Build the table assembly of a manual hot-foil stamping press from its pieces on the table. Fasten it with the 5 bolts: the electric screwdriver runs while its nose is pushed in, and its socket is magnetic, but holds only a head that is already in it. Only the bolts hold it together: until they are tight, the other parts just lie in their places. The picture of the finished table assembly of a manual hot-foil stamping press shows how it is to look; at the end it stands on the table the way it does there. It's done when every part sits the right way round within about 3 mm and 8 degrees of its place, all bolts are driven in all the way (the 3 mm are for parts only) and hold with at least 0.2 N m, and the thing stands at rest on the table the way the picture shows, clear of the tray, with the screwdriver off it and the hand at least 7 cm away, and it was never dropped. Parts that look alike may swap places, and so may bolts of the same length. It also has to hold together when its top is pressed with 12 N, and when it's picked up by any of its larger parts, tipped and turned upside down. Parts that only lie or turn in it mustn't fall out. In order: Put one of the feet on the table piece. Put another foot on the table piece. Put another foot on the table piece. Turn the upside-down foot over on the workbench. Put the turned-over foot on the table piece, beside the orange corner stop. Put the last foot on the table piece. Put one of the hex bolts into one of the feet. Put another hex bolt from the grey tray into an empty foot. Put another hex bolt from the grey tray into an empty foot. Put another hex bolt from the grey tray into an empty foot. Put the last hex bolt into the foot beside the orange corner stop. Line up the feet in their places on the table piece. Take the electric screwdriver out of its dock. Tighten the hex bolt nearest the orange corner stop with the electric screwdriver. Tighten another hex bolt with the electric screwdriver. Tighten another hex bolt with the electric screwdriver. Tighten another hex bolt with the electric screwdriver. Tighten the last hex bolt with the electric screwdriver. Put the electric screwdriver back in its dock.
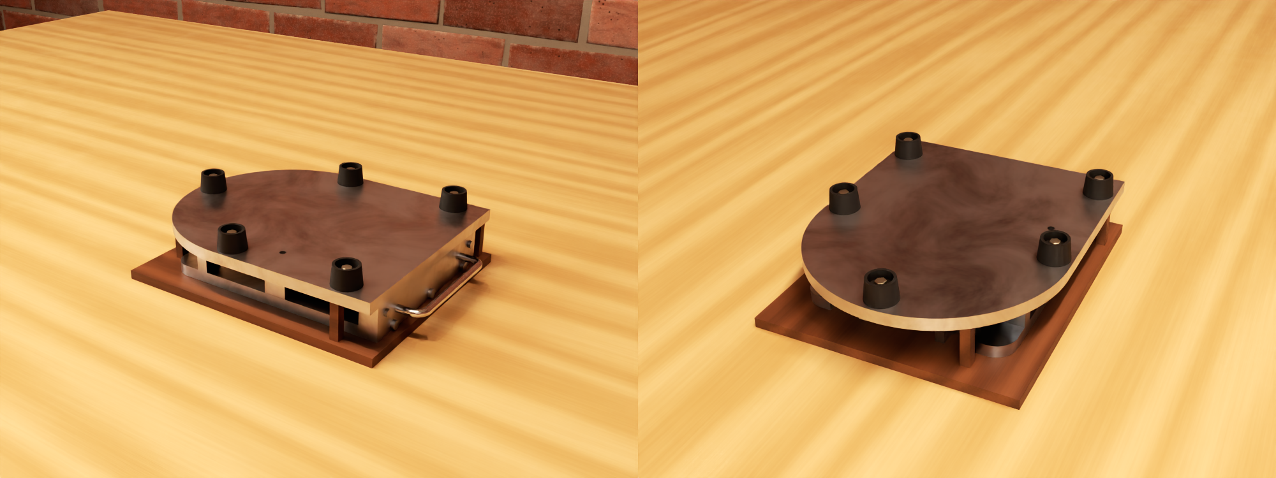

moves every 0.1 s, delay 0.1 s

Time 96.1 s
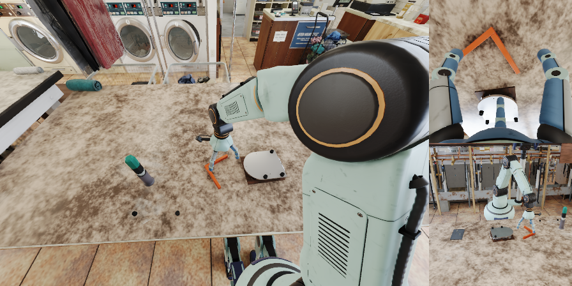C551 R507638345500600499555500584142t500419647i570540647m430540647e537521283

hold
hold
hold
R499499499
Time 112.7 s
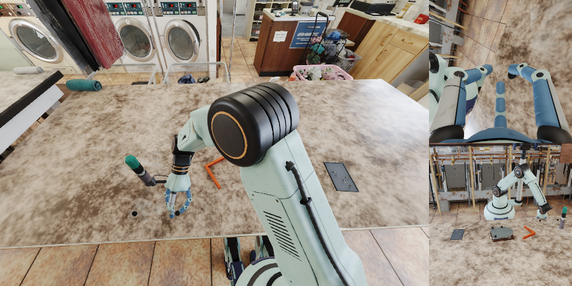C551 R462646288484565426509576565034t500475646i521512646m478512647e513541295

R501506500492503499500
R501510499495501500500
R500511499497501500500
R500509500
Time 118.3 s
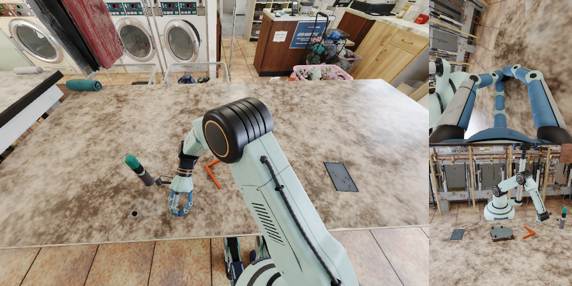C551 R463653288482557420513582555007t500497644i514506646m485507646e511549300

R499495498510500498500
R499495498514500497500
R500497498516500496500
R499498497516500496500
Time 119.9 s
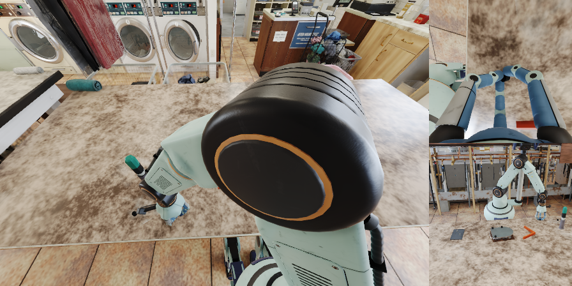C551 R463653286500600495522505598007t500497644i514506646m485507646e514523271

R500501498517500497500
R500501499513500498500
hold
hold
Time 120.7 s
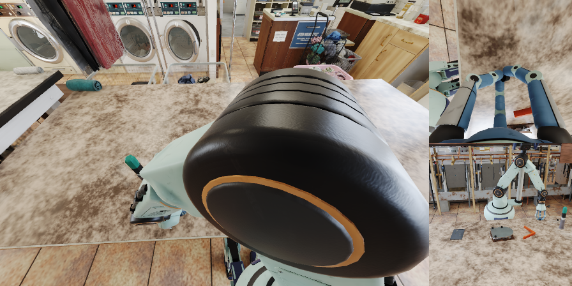C551 R462654286503599513521487597007t500497645i514506646m485507646e512522267

R500503500
R500503499
R500502499i491499496
R499502500
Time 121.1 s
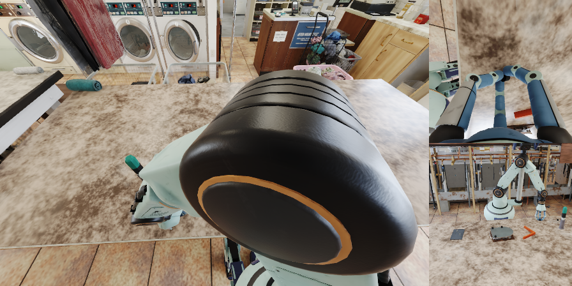C551 R463655285503599513521487597007t500497644i514506646m485507646e511522267

R499502500
R500502500
R500502500
R500503500
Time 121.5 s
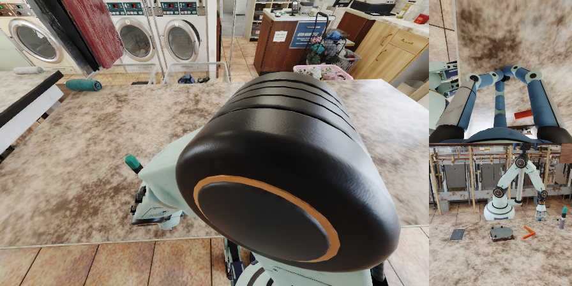C551 R462655285503599513521487597007t500497644i514506646m485507646e510523267

R500500500
Ri491500497
hold
hold
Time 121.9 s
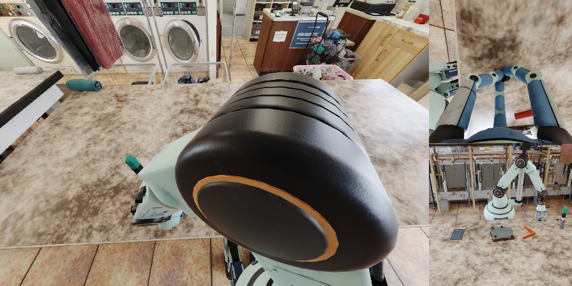C551 R462655286503599513521487597007t500497644i514506646m485507646e510523267

Ri491499496
hold
hold
Ri494499498m506499498
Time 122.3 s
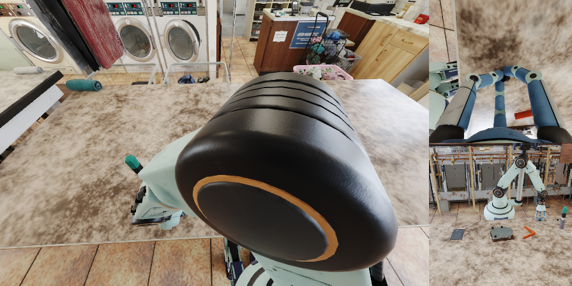C551 R462655286503599513521487597007t500497644i514506646m485507646e510523267

Ri498500499m502500499
Rt500499500i501501500m499501500
Rt500496500i503502500m497502500
Rt500492501i504503500m496503500
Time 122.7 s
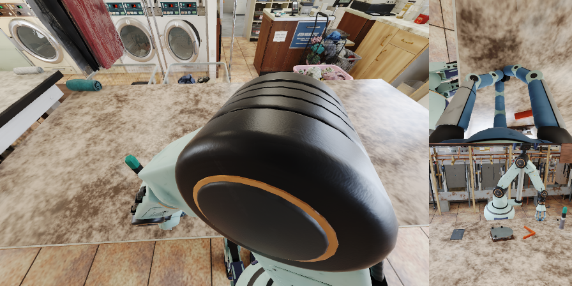C551 R462655286503599513521487597010t500496644i516507646m483508646e510523267

Rt500480502i512508500m488508500
Rt500482502i508506501m492506501
Ri503504501m497503501
Rt500490502m502500501
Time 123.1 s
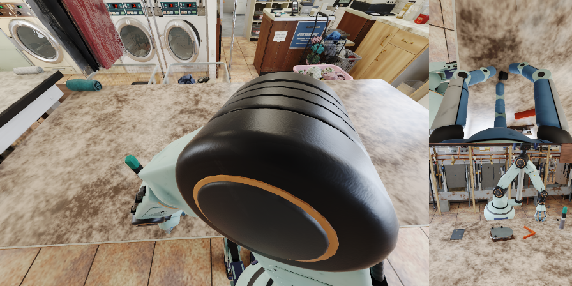C551 R462655286503599513521487597035t500480645i524513647m475514646e510523267

Rt500491502m503499500
R500501500t500491502
Rt500491503
hold
Rt500492503
Rt500492503
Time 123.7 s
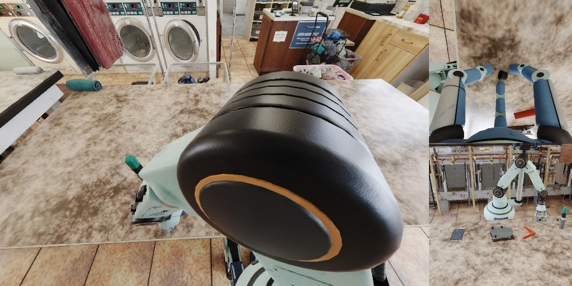C551 R462655286503599513521487597035t500475646i522513647m477513647e510523267

hold
Rt500491503
R500499500
R500494500
R500490501499500500500t500493502
R501487503496500500500t500502500
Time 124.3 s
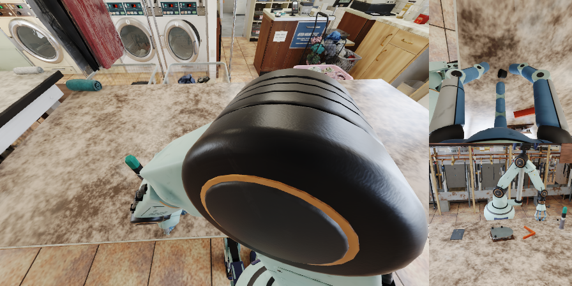C551 R462652286503599512521488597041t500467648i522513647m477513647e512521267

R502490505494500501500t500506499
R501493506493500502500t500507498
R500495504494500501500
R500496503495500501500
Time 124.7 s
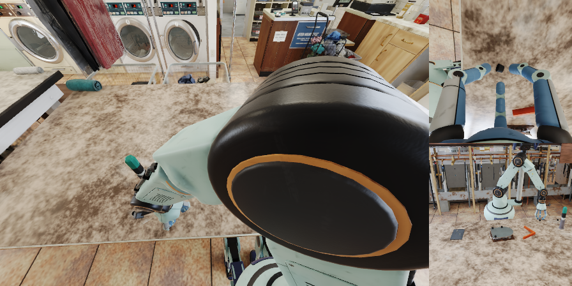C551 R463649288501600503521497598037t500473647i522513647m477513647e516520268

hold
R500499501498500500500
hold
hold
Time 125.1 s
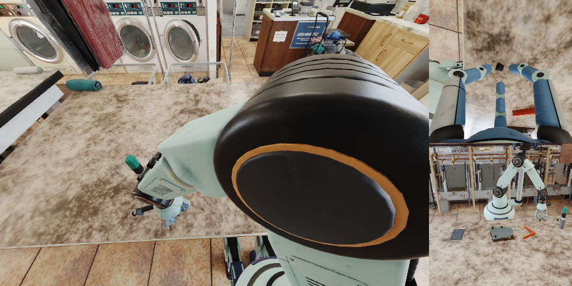C551 R463648288501600499521500598036t500474647i522513647m477513647e516520269

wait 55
Rt500501500i499499500
R500500501499500501500m501499500
R500499501496500501500
R501499500493500501500
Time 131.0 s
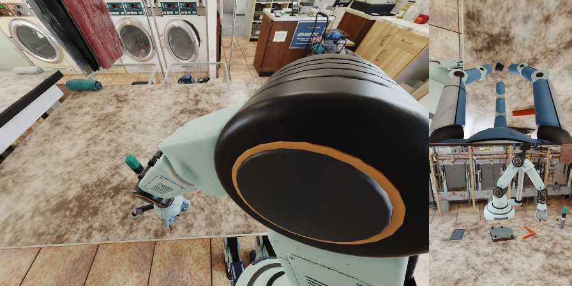C551 R463648288500600497521503598034t500475647i522512647m478513647e517520270

R501500500489500502500
R501500501486500503500
R500499502483499503500
R500499502482499503500
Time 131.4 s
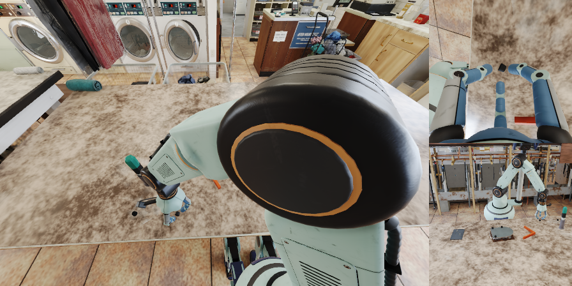C551 R463648288496597477521523595034t500475647i521512647m478512647e517523274

R500499502482500504500
R501499501482500504500
R501499501481499504500
R500499502481499504500
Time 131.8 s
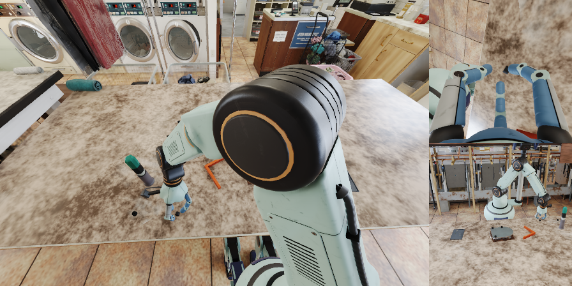C551 R463647287491587452518549585034t500475647i521512647m478512647e516528282

R500500502482500503500
R501500501482500503500
R501500501482500504500
R500500501484500504500
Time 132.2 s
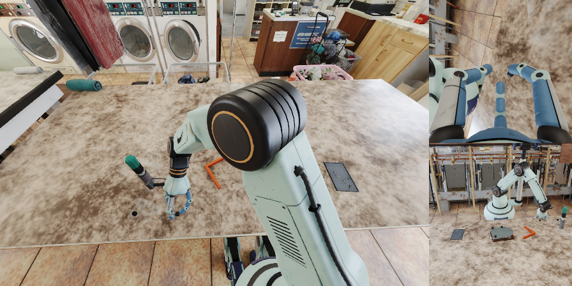C551 R463646287487571430514571569034t500475647i521512647m478512647e514537291

R500500500487500503500
R500503499490500502500
R500507500493499501500
R500510500495500501500
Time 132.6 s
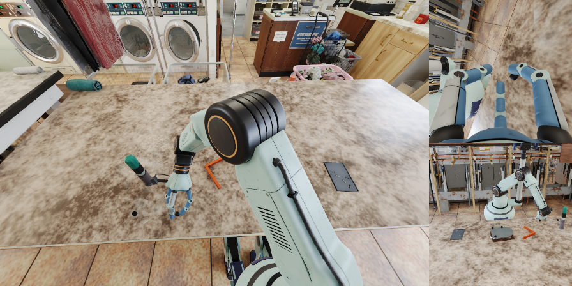C551 R463647287485559420511581557034t500475647i521512647m478512647e512544297

R500511499
R500508499
R500505500
hold
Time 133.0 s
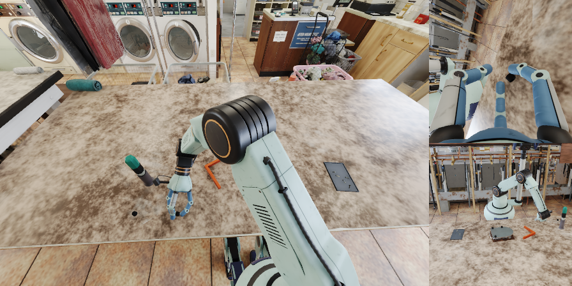C551 R463650287485557419511582556034t500475647i521512647m478512647e511547299

hold
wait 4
R500501500
R500502500
R500503501
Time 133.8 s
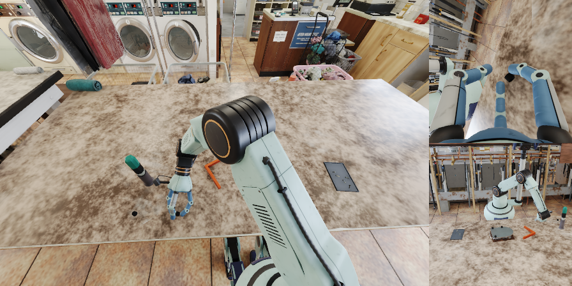C551 R463651287484557419511582556034t500475647i521512647m478512647e511547299

R501504501
R501505500
R500504499
R500503500
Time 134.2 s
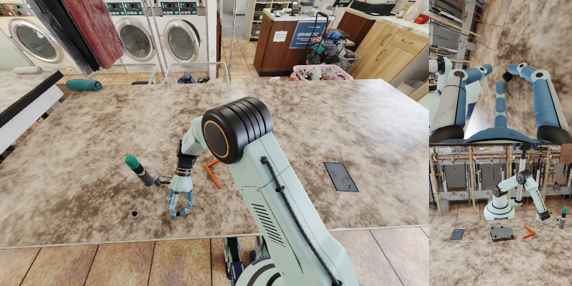C551 R463653287484557419511582556034t500475647i521512647m478512647e510549299

R500503500
R500503500
R500502500
R499502500
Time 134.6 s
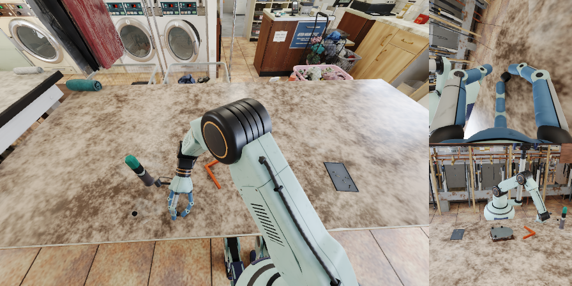C551 R463654287484557419511582556034t500475647i521512647m478512647e510549300

R499502500
R500500500i501501500m500501500
Ri501502500
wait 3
Rm500501500
Rt500501500m501501500
Rt500505500i496499500m504498500
hold
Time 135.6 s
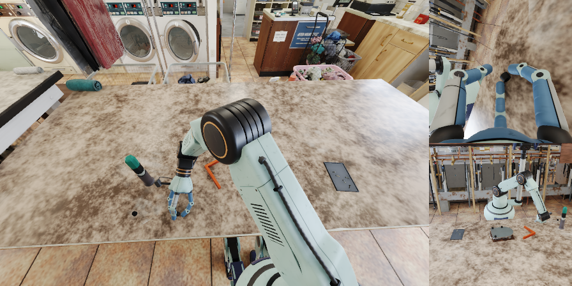C551 R463654287484557419511582556032t500476647i521512646m479512646e510549300

Rt500505500i496498500m504498500
Rt500505500i496498500m504498500
Rt500505500i496498500m504498500
Rt500505500i496498500m504498500
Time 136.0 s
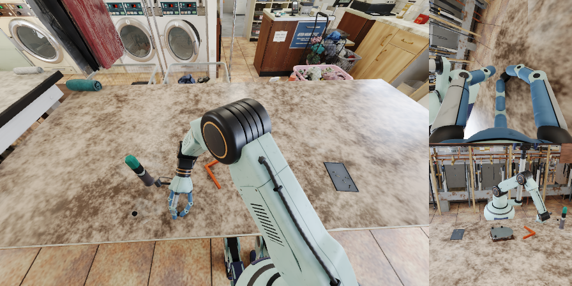C551 R463654287484557419511582556020t500483647i516510646m484509647e510549300

Rt500505500i496497500m504498500
Rt500505500i501500500m500501500
Rt500505500i501500500m500501500
Rt500505500
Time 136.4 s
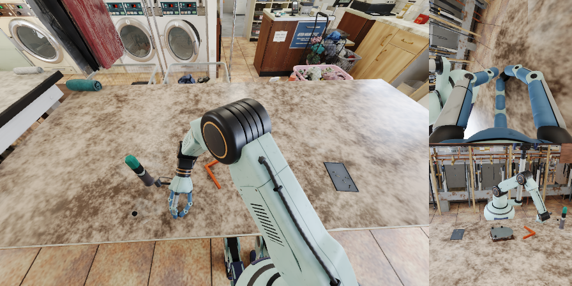C551 R463654287484557419511582556015t500489647i516509647m484509647e510549300

Rt500505500
Rt500505500
Rt500502499i495498498m505497498
Rt500504497i491495496m509495496
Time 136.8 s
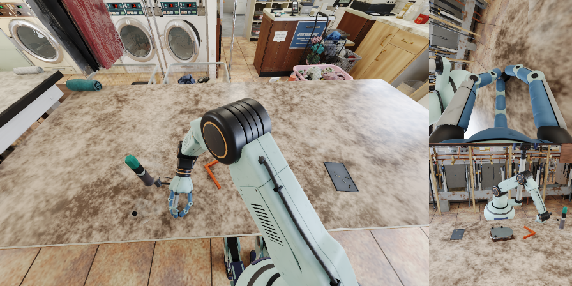C551 R463654287484557419511582556012t500493647i516509647m485509647e510549300

Rt500505496i491495495m509494495
Rt500506497i491495496m509495496
hold
Ri492497497
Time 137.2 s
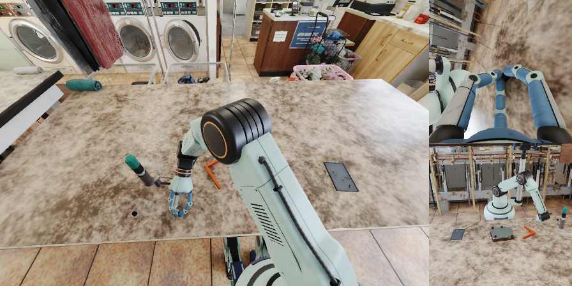C551 R463654287484557419511582556009t500494646i514507646m486507646e510549300

hold
hold
R500498500
R499496500
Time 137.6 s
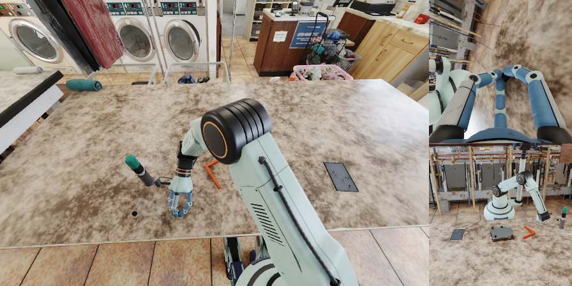C551 R463654287484557419511582556007t500495646i514507646m487507646e510549300

R499495499506500499500
R499495498513500498500t500502499
R500496497516500497500i494498497m506498497
R500498497517500496500t500503498m506497497
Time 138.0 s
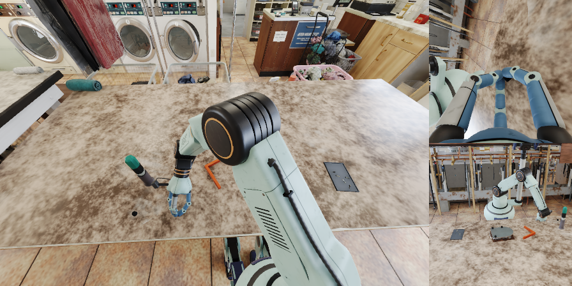C551 R463652287486569429513573568001t500497645i510505645m490505645e512541294

R500500501497500501500t500503499
Ri495498498
hold
hold
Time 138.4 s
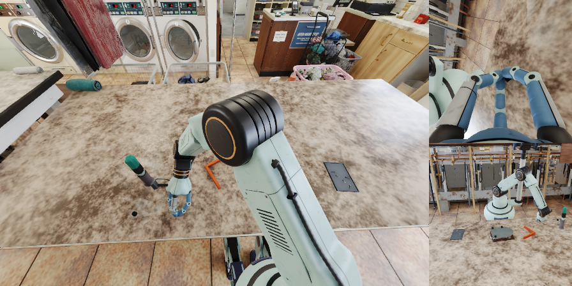C551 R463652287486567427513574566000t500498645i510505645m490505645e511542295

Rt500503498i494497497m506497497
hold
R500500500504500499500
R499500498511500497500
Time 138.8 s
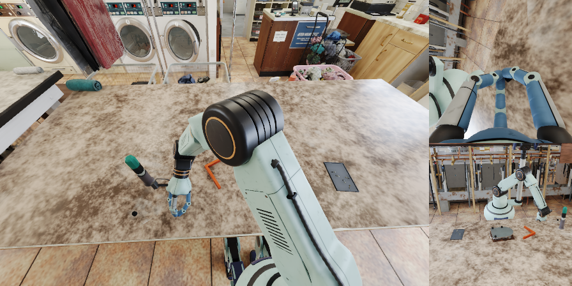C551 R463652287486569429513573567000t500497645i510505645m491505645e512541294

R499499496515500496500
R500499496517500496500
R500500497517500496500
R499500497518499496500
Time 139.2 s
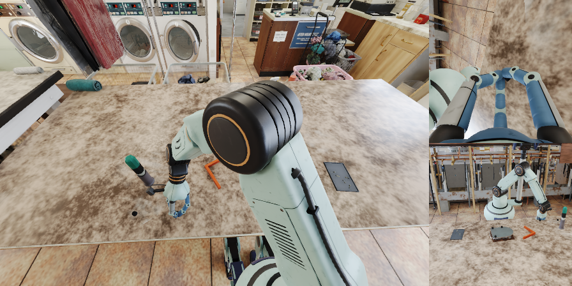C551 R463652286491584447517554582000t500497645i510504644m491505645e513533286

R499500497517499497500
R499501497517500497500i495498498
R500501497517500497500
R500501497518500497500
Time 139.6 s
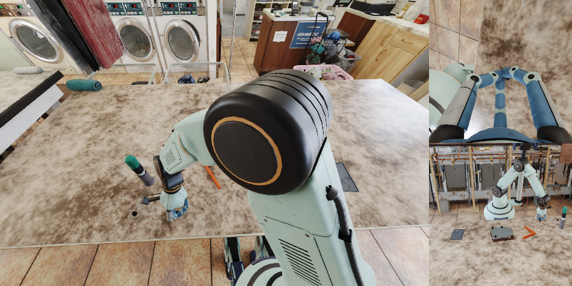C551 R462653286495595470518530594000t500497645i510504645m491504645e514526278

R500501497517500497500
R500501497517500496500
R500502498517500496500
R499502497517500497500
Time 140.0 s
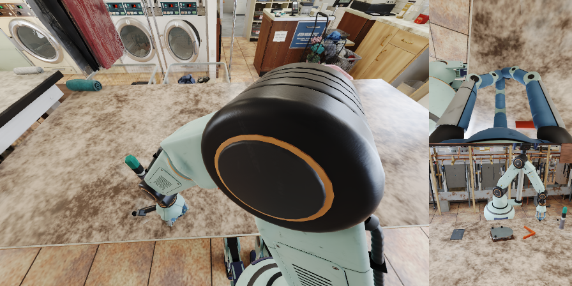C551 R463653285500600495519505598000t500497645i510504645m491505645e514523271

R499502497518500497500
R500502497517500497500
R499501498513500498500
R499500500507500499500
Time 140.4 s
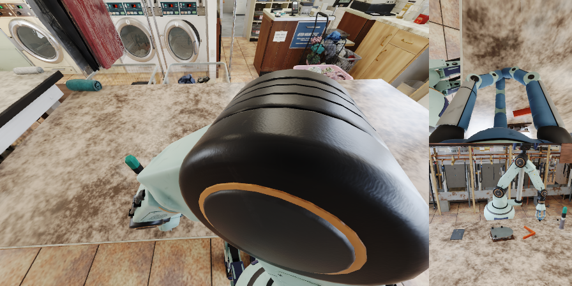C551 R463654284504598518518482597000t500497645i510505645m491505645e510522265

hold
hold
hold
hold
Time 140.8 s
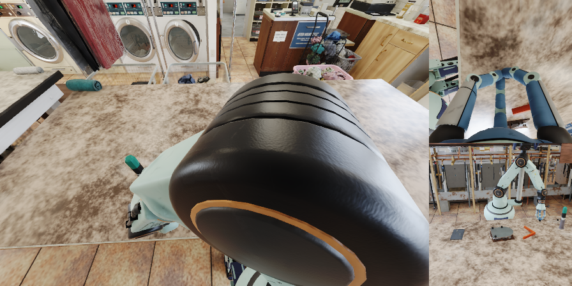C551 R462654285504598520518479596000t500497645i510505645m491505645e510522265

R500501500
R500503500
R500503500
R500499500
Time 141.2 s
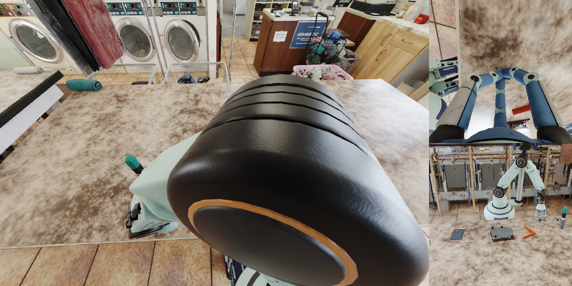C551 R462655285504598520518479596000t500497645i510505645m491505645e509522265

R500498500
hold
hold
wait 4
R501501501
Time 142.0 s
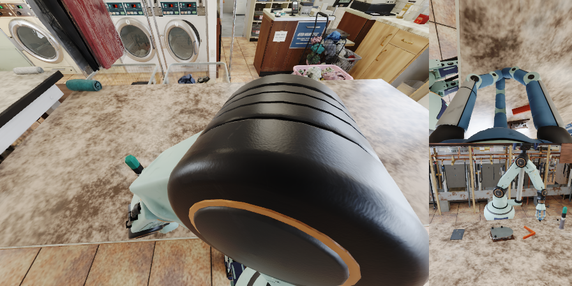C551 R462654285504598520518479596000t500497645i510505645m491505645e510522265

R501502501
R500502501
R500502500
R500503500
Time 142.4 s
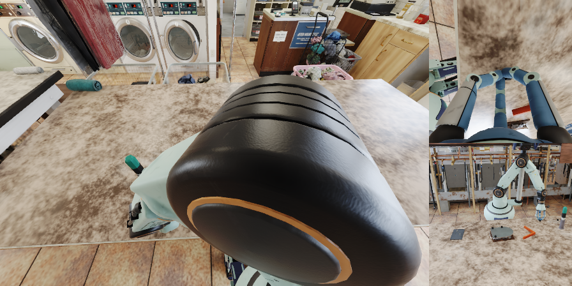C551 R463655285504598520518479596000t500497645i510505645m491505645e509522265

hold
R500502500
R500502500
R500502500
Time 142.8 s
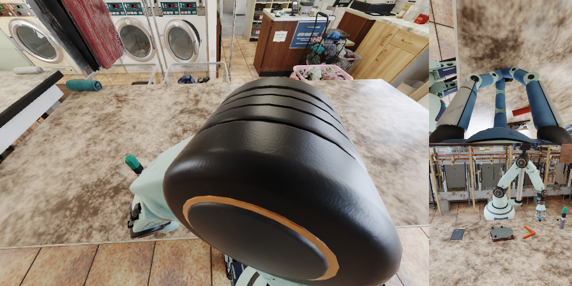C551 R463656285504598520518479596000t500497645i510505645m491505645e509523266

R500502500
R500500500
hold
hold
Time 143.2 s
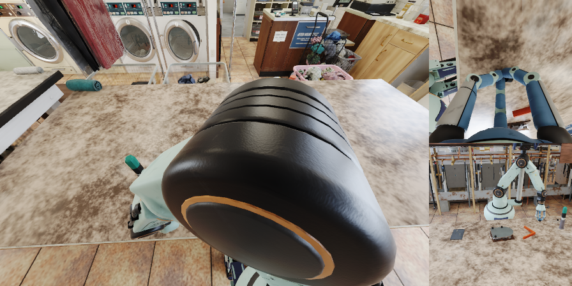C551 R463656285504598520518479596000t500497645i509505645m491505645e508523266

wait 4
Rt500499499i497499498m503498498
Rt500489501i505503500m495503500
Rt500480502i511507502m488507502
Rt500479502i512508502m488508502
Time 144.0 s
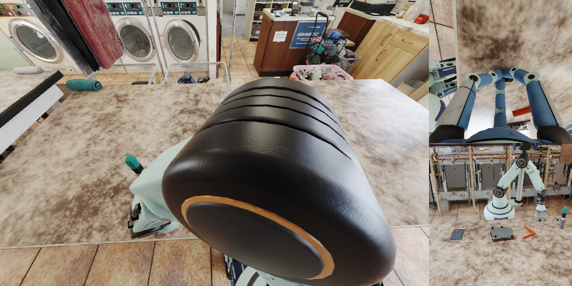C551 R463656285504598520518479596006t500493644i511506644m489506645e509523266

Rt500480503
Rt500482503
Rt500483504i502501500m498501500
Rt500484504
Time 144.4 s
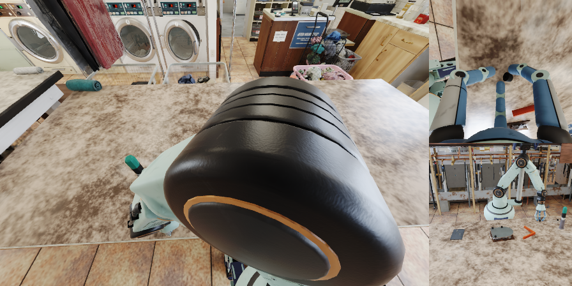C551 R462655285504598520518479596032t500479643i522513647m478513647e509523266

Rt500484505
Rt500484505
Rt500484505
Rt500483505
hold
Rt500483506
R500501499t500482506
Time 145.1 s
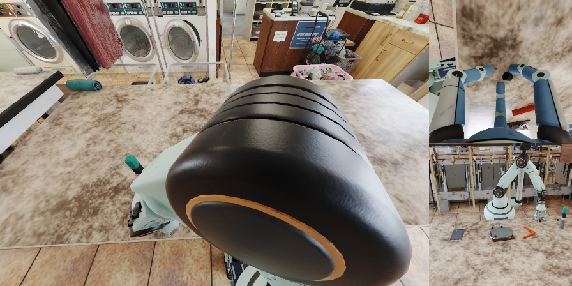C551 R462655285504598520518480596034t500476644i522513646m478513647e509523266

R500497499
R500494499499500500500t500483505
R500491501497500500500
R500490504494500501500t500496501
